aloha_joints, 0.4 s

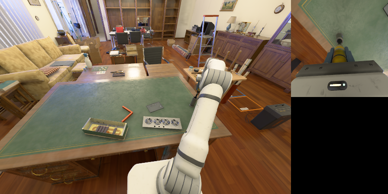R joints 36 46 58 0 76 -8, 615 -402 210, 1 0 -100, 47 88 1, 33. Torso joints 430. Base. Camera 8 140 709, 74 -9 -66, -12 -99 0
[0.628, 0.810, 1.012, -0.001, 1.320, -0.142, 0.30, 0.430, 0.000, 0.000, 0.000]

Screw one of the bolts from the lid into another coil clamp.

[0.622, 0.757, 0.995, -0.001, 1.390, -0.229, 0.00, 0.430, 0.000, 0.000, 0.000]
